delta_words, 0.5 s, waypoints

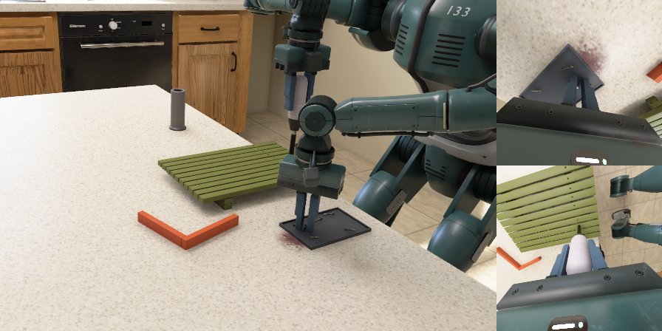R 125 306 1066, 0 100 -1, 84 1 55, 33. L 139 472 851, 0 100 1, -93 0 38, 10. Base. Camera 490, 3 39 92, 100 -7 0

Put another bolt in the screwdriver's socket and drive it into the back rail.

R down 5 tipaway 0 close 33 L down 3
